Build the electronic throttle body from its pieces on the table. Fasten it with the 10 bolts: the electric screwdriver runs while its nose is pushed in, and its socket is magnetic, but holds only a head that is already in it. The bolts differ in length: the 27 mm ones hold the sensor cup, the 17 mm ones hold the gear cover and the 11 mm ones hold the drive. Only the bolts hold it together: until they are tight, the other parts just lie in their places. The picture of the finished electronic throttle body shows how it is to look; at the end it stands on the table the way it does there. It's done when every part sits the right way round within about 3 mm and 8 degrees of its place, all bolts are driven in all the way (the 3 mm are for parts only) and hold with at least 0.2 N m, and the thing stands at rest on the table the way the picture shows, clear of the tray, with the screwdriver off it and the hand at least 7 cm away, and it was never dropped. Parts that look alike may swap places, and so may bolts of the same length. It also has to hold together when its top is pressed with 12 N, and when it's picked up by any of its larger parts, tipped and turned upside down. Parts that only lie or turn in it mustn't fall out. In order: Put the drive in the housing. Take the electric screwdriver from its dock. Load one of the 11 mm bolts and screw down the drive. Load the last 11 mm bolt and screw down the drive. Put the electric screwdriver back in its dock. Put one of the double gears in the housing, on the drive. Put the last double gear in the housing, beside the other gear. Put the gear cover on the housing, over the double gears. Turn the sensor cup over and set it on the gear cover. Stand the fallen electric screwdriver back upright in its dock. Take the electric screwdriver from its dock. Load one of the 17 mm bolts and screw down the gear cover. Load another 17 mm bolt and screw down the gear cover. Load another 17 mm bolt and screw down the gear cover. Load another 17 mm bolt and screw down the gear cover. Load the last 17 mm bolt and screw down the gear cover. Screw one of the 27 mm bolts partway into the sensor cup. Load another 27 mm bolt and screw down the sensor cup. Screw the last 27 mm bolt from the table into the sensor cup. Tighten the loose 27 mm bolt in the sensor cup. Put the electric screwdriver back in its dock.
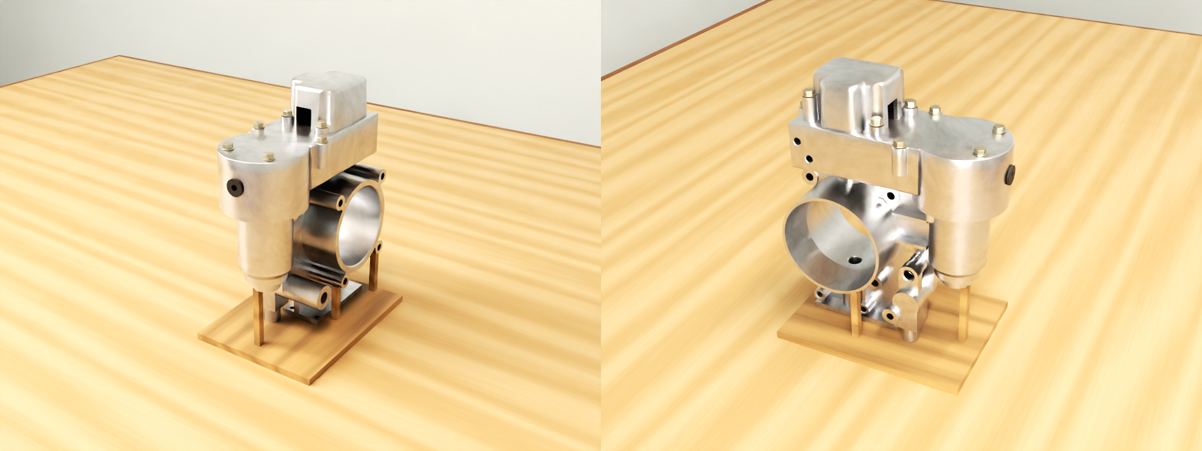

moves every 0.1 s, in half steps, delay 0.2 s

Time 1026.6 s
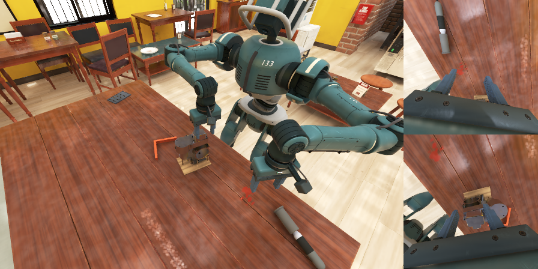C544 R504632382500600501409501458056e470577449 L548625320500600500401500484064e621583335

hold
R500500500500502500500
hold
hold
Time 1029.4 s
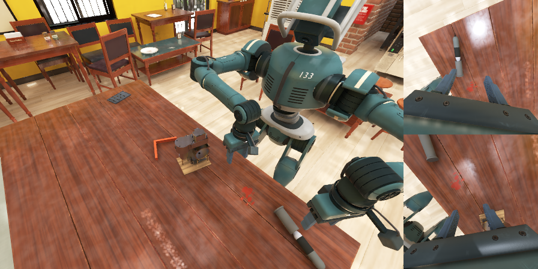C544 R535635353500600500409501458056e501579420 L578625292500600500401500484064e651583307

B496540500
B496540500
B496540500
B496540500
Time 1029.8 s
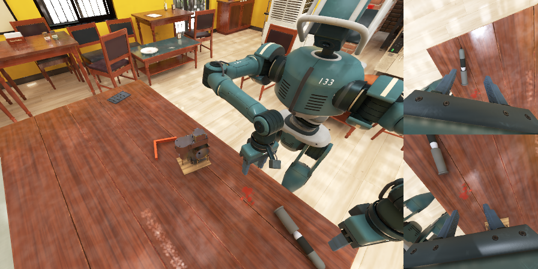C544 R547635341500600500409501458056e513579408 L591625281500600500401500484064e663583296

B496540500
B496540500
B497539500
B497537501
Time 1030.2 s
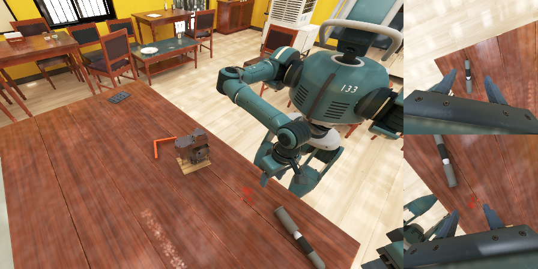C544 R560635330500600500409501458056e526579397 L603625269500600500401500484064e676583284

B497536501
B496535500
B496533500
B497531500
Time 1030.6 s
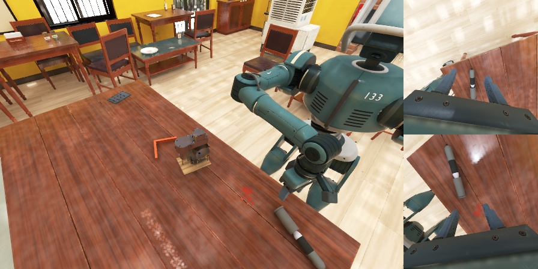C544 R572635319500600501409501458056e538579385 L615625258500600500401500484064e688583273

B498529500
B498527500
B497526500
B497523500
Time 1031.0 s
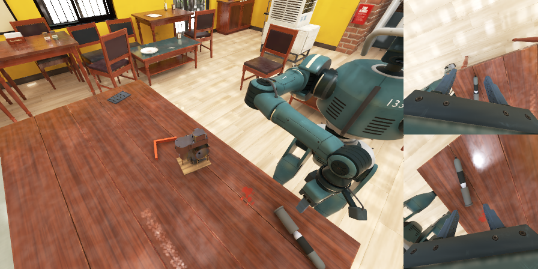C544 R582635309500600501409501458056e548579376 L626625249500600500401500484064e698583264

B498521500
B499518500
B499515500
B499512500
